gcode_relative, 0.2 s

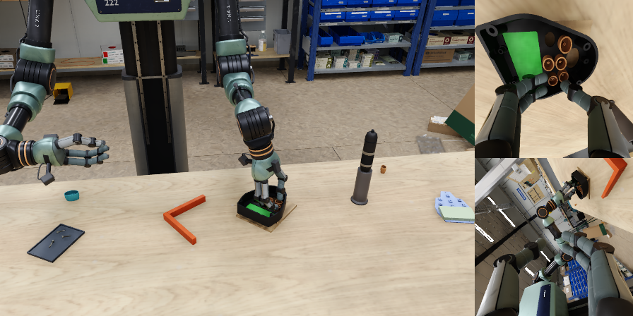R 452 -106 216, 0 100 0, -50 0 -87, 24, tips 0 -21 146, 12 20 146, -12 20 147. L 496 323 49, 4 26 -96, -65 74 17, 20, tips 0 19 146, 12 -18 146, -12 -18 146. Base. Camera 1356 93 720, -84 12 -52, 14 99 0

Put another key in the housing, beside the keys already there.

T2 G91 G1 X-0.1 Y0.0 Z6.1 A0.0 B0.0 C0.0 S19.8
